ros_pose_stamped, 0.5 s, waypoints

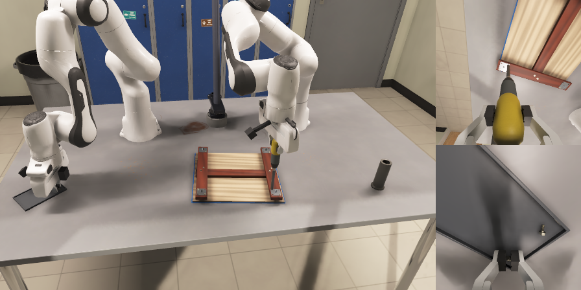R 415 -645 776, 1 0 -100, -99 17 -1, 6. L 554 101 982, -1 2 -100, -98 -18 0, 34. Camera 1417 -241 1576, -82 14 -55, 16 99 2
right_pose: {position: {x: 0.4155, y: -0.6453, z: 0.7759}, orientation: {x: -0.645, y: 0.764, z: -0.003, w: 0.002}}
right_gripper: {position: 0.0060}
left_pose: {position: {x: 0.5544, y: 0.1008, z: 0.9820}, orientation: {x: -0.767, y: 0.642, z: 0.011, w: 0.007}}
left_gripper: {position: 0.0340}

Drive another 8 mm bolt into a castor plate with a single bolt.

right_pose: {position: {x: 0.4154, y: -0.6449, z: 0.7766}, orientation: {x: -0.642, y: 0.767, z: -0.001, w: 0.004}}
right_gripper: {position: 0.0035}
left_pose: {position: {x: 0.5543, y: 0.1008, z: 0.9810}, orientation: {x: -0.767, y: 0.642, z: 0.015, w: 0.009}}
left_gripper: {position: 0.0003}
